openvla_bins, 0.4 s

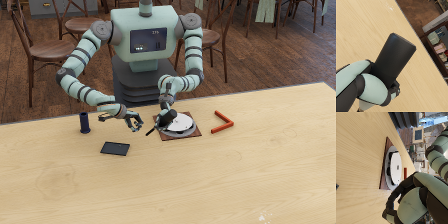R -124 81 1674, 47 87 17, 55 -44 71, 0, tips 15 33 90, 16 43 91, 6 36 59. L -46 58 1537, -65 56 -51, -62 -78 -8, 0, tips 15 -41 101, 19 -51 104, 5 -39 101. Base. Camera 1050, 2 -85 -53

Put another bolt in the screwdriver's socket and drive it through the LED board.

127 128 128 128 128 128 0 128 128 128 128 128 128 128 128 128 127 128 128 128 128 128 0 128 128 128 128 128 128 128 128 128 129 50 128
